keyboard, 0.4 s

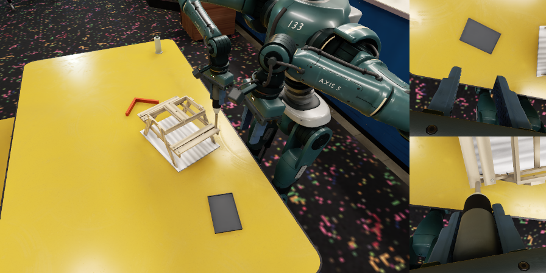R 47 624 835, 0 100 -1, -66 0 75, 36. L 110 462 483, -14 99 -1, -37 -5 93, 40. Base. Camera 885, 0 70 71, 100 0 0

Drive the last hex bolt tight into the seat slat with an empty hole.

R> f2 s1 x36
